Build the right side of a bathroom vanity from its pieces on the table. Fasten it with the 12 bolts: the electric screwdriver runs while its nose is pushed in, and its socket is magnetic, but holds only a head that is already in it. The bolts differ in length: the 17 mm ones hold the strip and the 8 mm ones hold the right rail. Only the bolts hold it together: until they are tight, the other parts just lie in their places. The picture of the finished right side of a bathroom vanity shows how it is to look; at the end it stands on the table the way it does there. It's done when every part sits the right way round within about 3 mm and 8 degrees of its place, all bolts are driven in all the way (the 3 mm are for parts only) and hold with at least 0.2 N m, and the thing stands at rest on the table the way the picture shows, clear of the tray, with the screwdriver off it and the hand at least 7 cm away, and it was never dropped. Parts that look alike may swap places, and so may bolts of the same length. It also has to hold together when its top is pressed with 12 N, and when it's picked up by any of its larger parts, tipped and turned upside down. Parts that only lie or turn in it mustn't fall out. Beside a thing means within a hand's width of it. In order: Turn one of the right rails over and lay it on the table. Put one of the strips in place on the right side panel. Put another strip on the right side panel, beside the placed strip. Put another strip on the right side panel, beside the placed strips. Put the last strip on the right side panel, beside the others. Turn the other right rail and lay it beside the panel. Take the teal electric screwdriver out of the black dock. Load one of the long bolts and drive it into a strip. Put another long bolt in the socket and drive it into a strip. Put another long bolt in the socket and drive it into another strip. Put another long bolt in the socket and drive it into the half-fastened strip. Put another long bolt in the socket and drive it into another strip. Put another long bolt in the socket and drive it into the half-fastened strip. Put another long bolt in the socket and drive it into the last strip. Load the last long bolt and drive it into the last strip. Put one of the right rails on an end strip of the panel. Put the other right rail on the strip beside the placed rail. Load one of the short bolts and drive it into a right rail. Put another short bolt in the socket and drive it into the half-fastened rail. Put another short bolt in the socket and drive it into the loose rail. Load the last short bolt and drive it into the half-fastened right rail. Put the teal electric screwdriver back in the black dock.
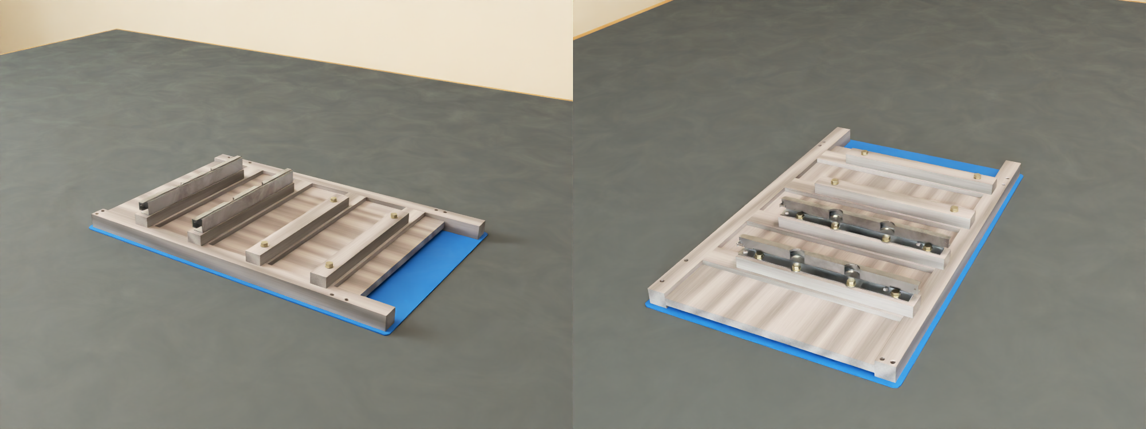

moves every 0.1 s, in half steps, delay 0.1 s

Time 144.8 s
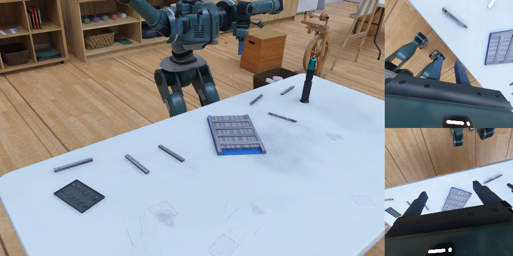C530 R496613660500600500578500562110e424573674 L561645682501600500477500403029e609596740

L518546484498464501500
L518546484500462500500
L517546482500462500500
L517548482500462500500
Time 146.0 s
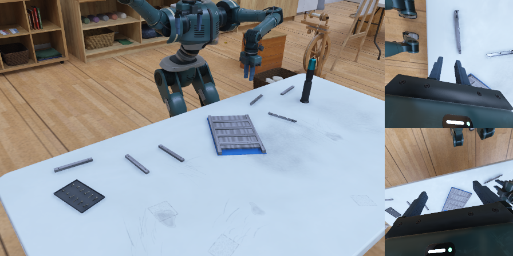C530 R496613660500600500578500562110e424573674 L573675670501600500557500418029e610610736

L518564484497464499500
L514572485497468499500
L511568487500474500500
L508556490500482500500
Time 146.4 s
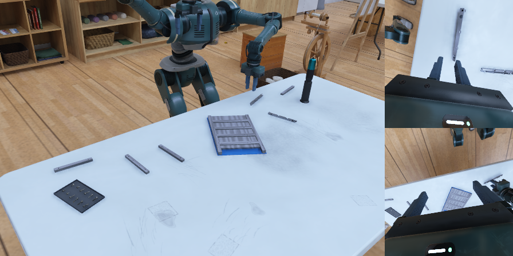C530 R496613660500600500578500562110e424573674 L577688667501600500577499436029e609618734

L506536494500490500500
L504518500500496500500
hold
L500502500
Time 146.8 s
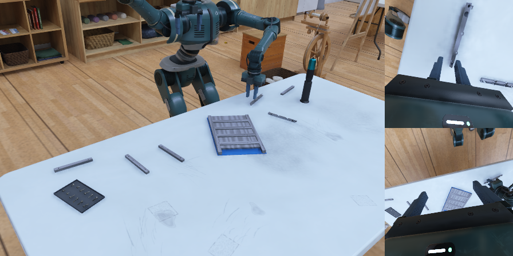C530 R496613660500600500578500562110e424573674 L578697666500600500582500443029e608623733

hold
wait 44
L505500497
L509502495500498500500
L508502493
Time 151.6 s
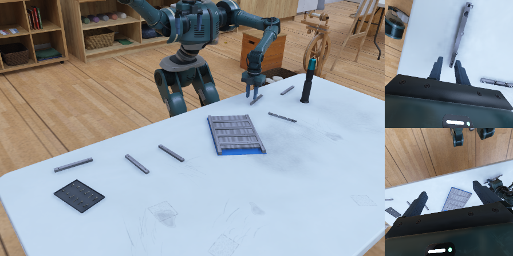C530 R496613660500600500578500562110e424573674 L579697665501600500582500443029e608623733

L506504494500498500500
L504508495
L502514499
L500516500
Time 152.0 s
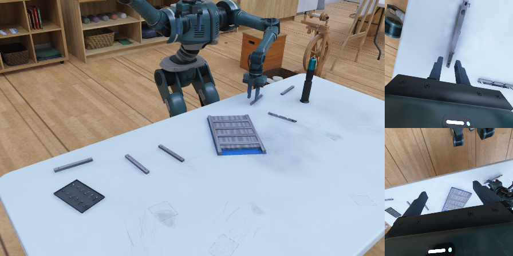C530 R496613660500600500578500562110e424573674 L580699664500600500583500445029e607624732

L500512500
L500508500
hold
L500502500
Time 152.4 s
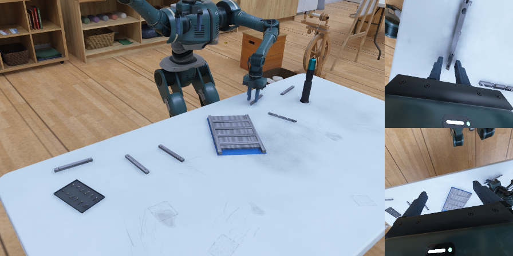C530 R496613660500600500578500562110e424573674 L580701664501600500583500445029e607625732

L500502500500500500471
hold
hold
hold
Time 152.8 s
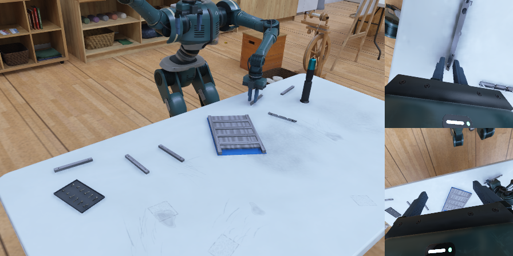C530 R496613660500600500578500562110e424573674 L580701664501600500583500445016e607625732

hold
hold
hold
hold
hold
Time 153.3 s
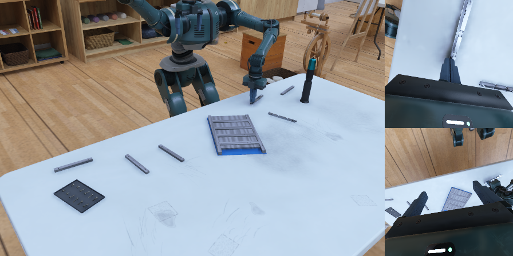C530 R496613660500600500578500562110e424573674 L580701664500600500583500445000e607625732

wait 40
L500500500500500500533
hold
hold
hold
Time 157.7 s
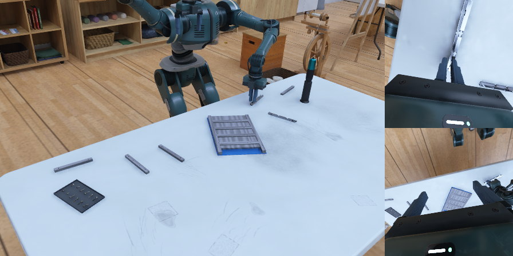C530 R496613660500600500578500562110e424573674 L580701664500600500583500445015e607625732

hold
hold
L500494500
L500482500
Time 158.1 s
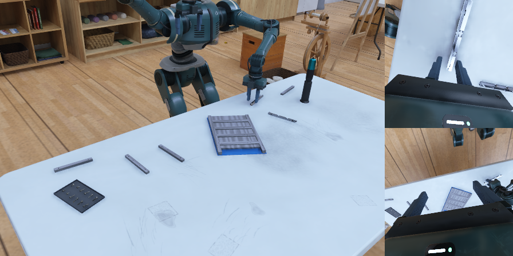C530 R496613660500600500578500562110e424573674 L580701664500600500583500445033e607625732

L500468500
L499454498
L498460497
L497484499
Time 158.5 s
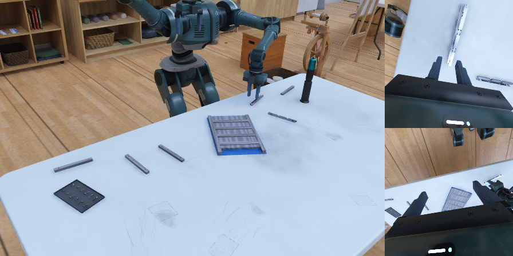C530 R496613660500600500578500562110e424573674 L580694664501600500583499445033e608622733

L497508499
L500524500
L500526500499502498496
L501518502
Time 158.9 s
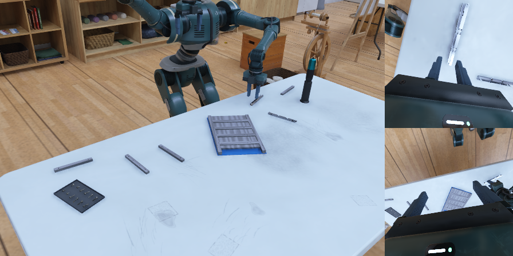C530 R496613660500600500578500562110e424573674 L580696664501600500583499445033e608622732

L501508502500500500500
hold
hold
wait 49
L502502496
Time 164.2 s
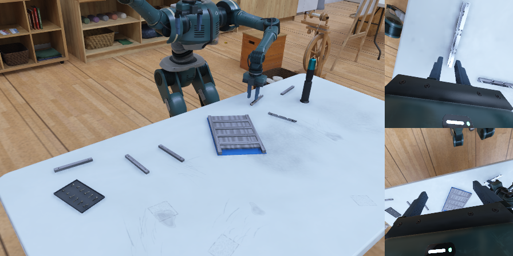C530 R496613660500600500578500562110e424573674 L580697664501600500583499444029e608623732

L506502494
L506504494
L507504496
L503508498
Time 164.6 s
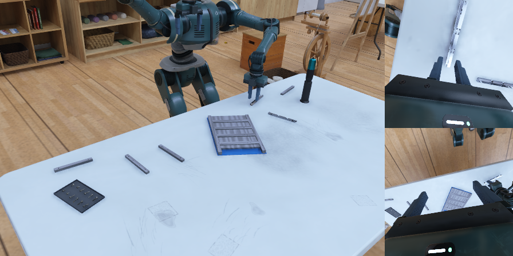C530 R496613660500600500578500562110e424573674 L581698663501600500583499444029e607624732

L502514499
L500516500
L500514500
L500510500
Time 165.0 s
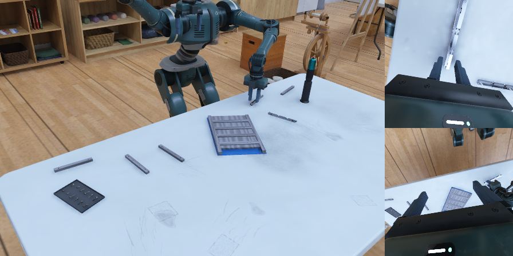C530 R496613660500600500578500562110e424573674 L581701663501600500583499444029e607625732

L500506500
hold
hold
L500500500498500501471
hold
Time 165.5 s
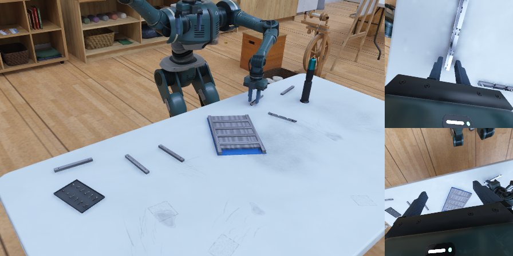C530 R496613660500600500578500562110e424573674 L581702663501600500583499444029e607626732

hold
hold
hold
hold
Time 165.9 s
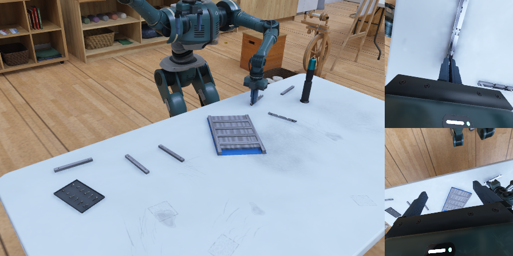C530 R496613660500600500578500562110e424573674 L581702663501600499583499444000e607626732

hold
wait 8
L500500500500500500533
hold
hold
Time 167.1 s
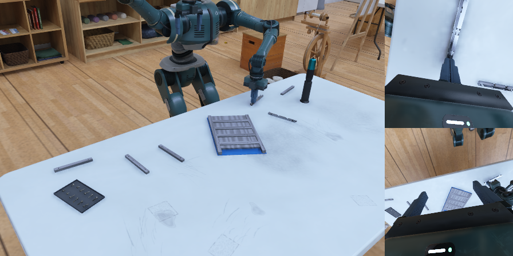C530 R496613660500600500578500562110e424573674 L581702663501600499583499444009e607626732

hold
hold
hold
L500496500
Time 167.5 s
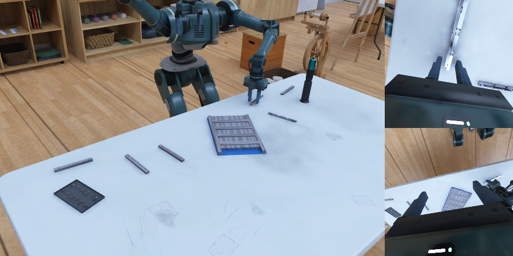C530 R496613660500600500578500562110e424573674 L581702663501600499583499444033e607626732

L500488500
L500476500
L500462500
L500450500
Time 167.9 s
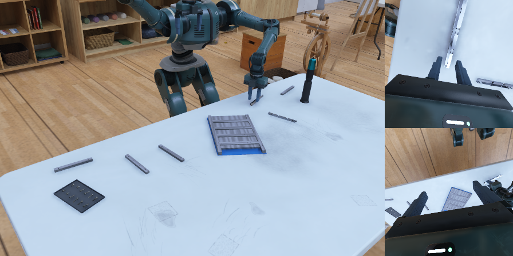C530 R496613660500600500578500562110e424573674 L581697663500600499583499444033e608623732

L500444500
L500450500
L502466499
L500482500
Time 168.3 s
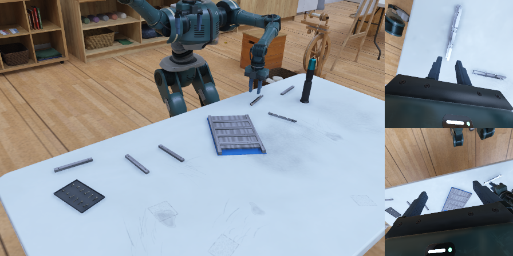C530 R496613660500600500578500562110e424573674 L581687663501600499583499444033e608619733

hold
L500498500
hold
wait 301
R495500496500504500500
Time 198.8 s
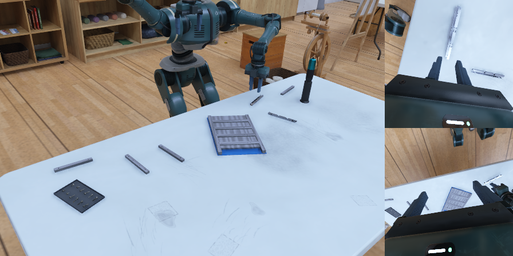C530 R496613660500600500578500562110e424573674 L581686663501600499583499444033e608618733

R489502490499510498500
R483504484500516496500
R479508480500520496500e478514506
R473510474500526496500
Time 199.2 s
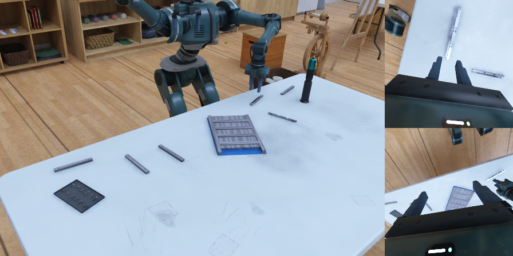C530 R494614657502600499583499555110e422575674 L581686663500600499583499444033e608618733

R467512473501532495500e468524510
R463518469502536492500
R459524466502540492500e463536508
R458530465505544492500
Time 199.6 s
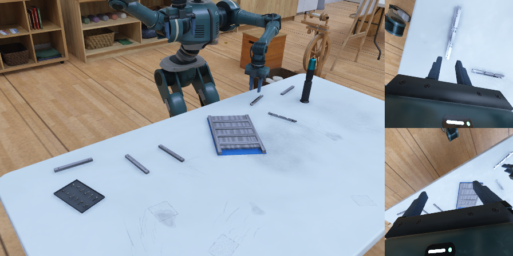C530 R486617651507600499594493534110e415581676 L581686663500600499583499444033e608618733

R459536466506546491500e465548505
R463544469509546492500
R469550472511544491500e471558499
R476556475512544493500
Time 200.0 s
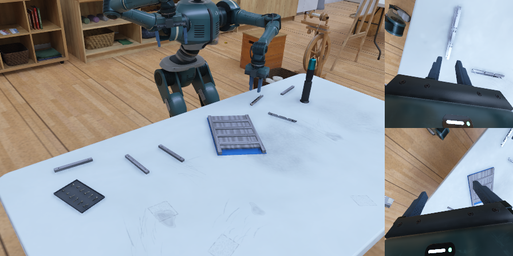C530 R478625644514599502599486500110e408592677 L581686663500600499583499444033e608618733

R484562477513544494500
R496568481516540495500e490570483
R507570484517538497500e499574475
R519570489516534500500e509570472
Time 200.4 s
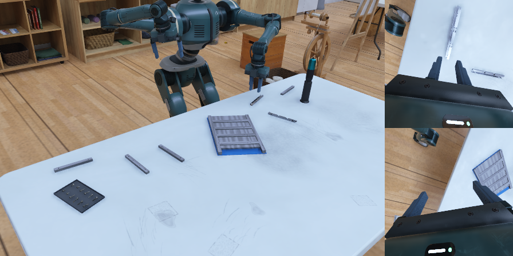C530 R475639640520598508593483468110e404605674 L581686663500600499583499444033e608618733

R529568494514530501500e516564469 Le499498498
R539566500514528503500e523562465
R548560502510524505500e530550461
R552556506509520506500e537540461 Le499502498
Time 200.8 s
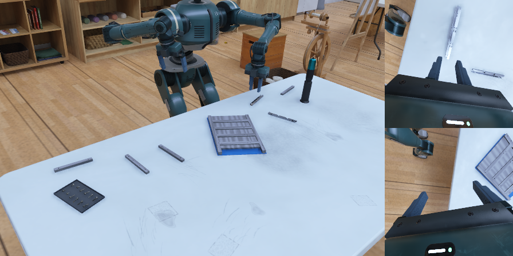C530 R482653639521597514583489446110e407620667 L581686663500600499583499444033e608617733

R556550508505516509500e542532461
R557542510502514511500e545526459
R556536511500514512500e548518459
R553530510498512513500e548510464 Le497494499
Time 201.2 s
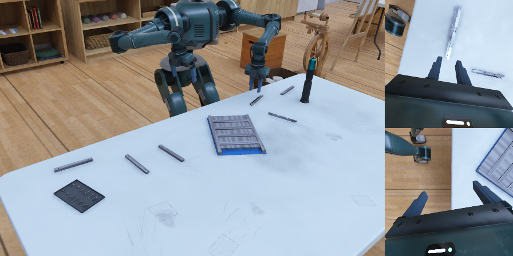C530 R494664640517598515577497436110e416627659 L581686663500600499583499444033e608618733

R548526511496510512500e548502467
R543522509493508511500e543494471
R537518508490508511500
R534514505490506511500e539490479
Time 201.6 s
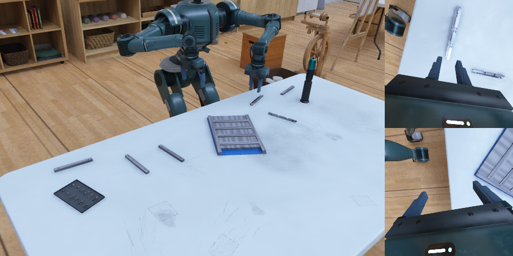C530 R505669643508599509571501430110e429628650 L581686663500600499583499444033e608618733

R526512505491506508500
R522508501491504508500e527484486
R515508502492504507500
R513502499493504504500e518488491
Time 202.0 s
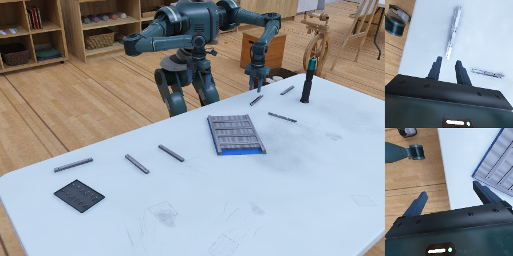C530 R510671643502600503569501428110e434626648 L581686663501600499583499444033e608617733

R508502502495502503500
hold
hold
R500500500
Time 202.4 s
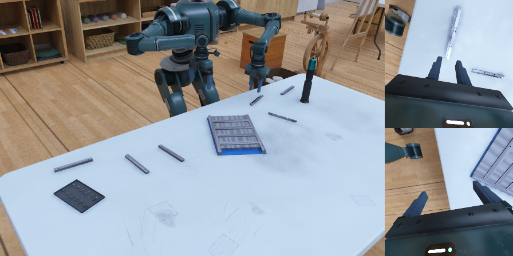C530 R511671643500600500568500427110e437625646 L581686663501600499583499444033e608617733

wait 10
L503502505
L508506514
L520516533
L535530558
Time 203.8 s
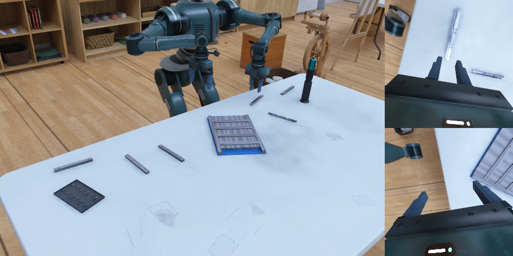C530 R511671643500600500568500427110e437625646 L582686664501600499583499444033e609617734

L542544570
L541556568500502500500
L531552551502502499496
L518534529
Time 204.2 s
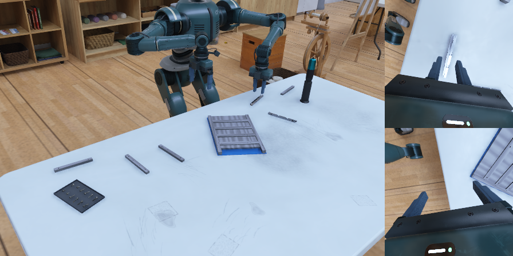C530 R511671643500600500568500427110e437625646 L590695677501600499583499444033e619620745

L507516512
hold
L501502502
hold
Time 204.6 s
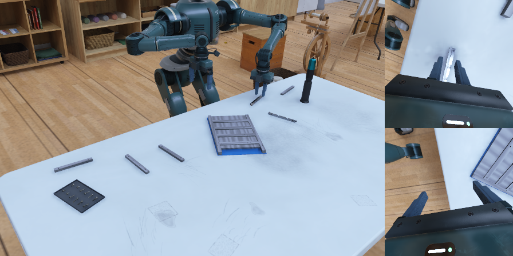C530 R511671643500600500568500427110e437625646 L593700681501600500582499443029e621622748

L500500500
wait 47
L502506499500498500500
L502514496
L501518497499498503500
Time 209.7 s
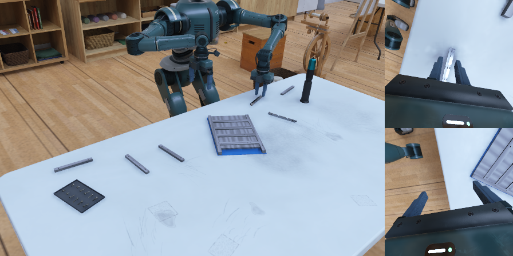C530 R511671643500600500568500427110e437625646 L593701681501600500583499444029e621622748

L499516498
L502512499500498500500
L500508500
L499504498
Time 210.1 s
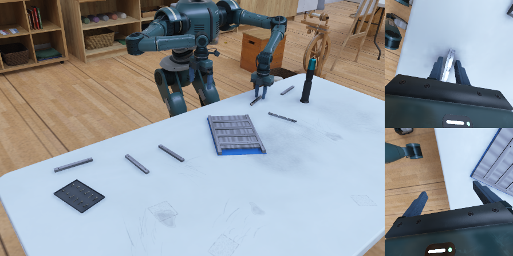C530 R511671643500600500568500427110e437625646 L593704681500600500584499445029e620624747

hold
L500500500
L498500501500500500471
hold
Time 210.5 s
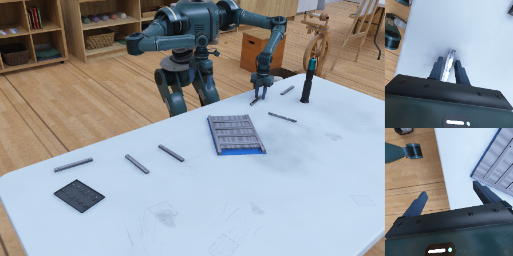C530 R511671643500600500568500427110e437625646 L593704681500600500584500445029e620624747

L500500500
hold
hold
hold
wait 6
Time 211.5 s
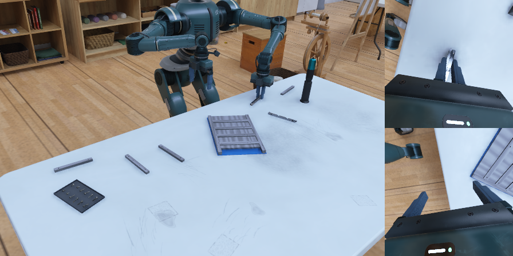C530 R511671643500600500568500427110e437625646 L593704681500600500584499445013e620624747

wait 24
L500494500
L500482500
L499464498500502500500
L499448498
R503500501500502500460 L495442496495506499500
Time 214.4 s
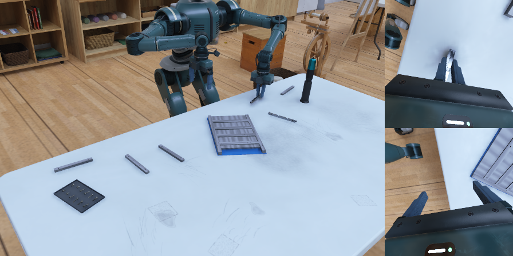C530 R511671643500600500568500427110e437625646 L593701681500600500583500445013e620622748

R508498505503504501460 L486450497487514498500
R519494512511508503460 L474460495482520497500
R533490520519514505460 L465466493478524495500
R543490525525520506460 L463470492474526492500
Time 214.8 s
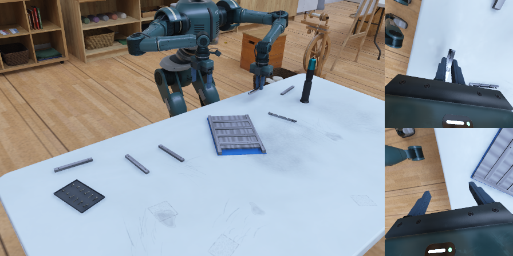C530 R514671645499600505565505424083e442625645 L588689680502599489577492436013e622616751

R549490527527522507460e556498485 L463470492474528492500
R550490528528522509460 L464472491476528491500
R554490531528522509461 L463474489475528489500
R554492531527522510500 L462478490476526487500
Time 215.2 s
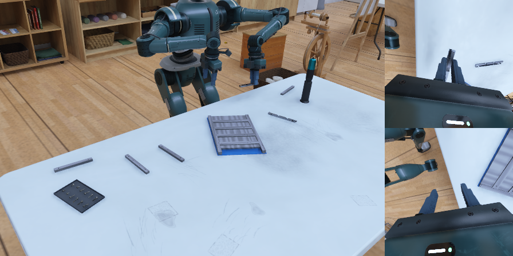C530 R523669650496597523553522418052e451625642 L581683678504596473563476426013e623613753

R552492532528520511500 L463478492476526487500
R552494532529520513500 L463480492477526486500
R554496531527520514500 L463482492476524484500
R552500532525520515500 L462486495475524482500
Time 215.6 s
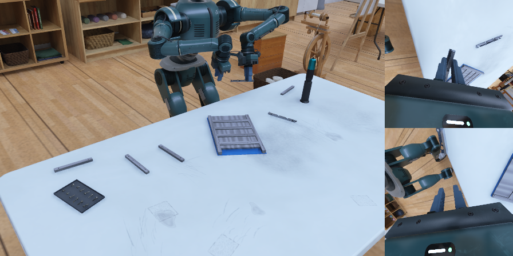C530 R534667657493590544537543418022e464627641 L573678677507589455544457421013e623611752

R549502531526520517500 L462486495477524481500e489492486
R547506532526518517500e552514506 L464486494477522481500
R542512535523514514500 L465488493480520482500
R533516536518512510500 L471488494483516484500
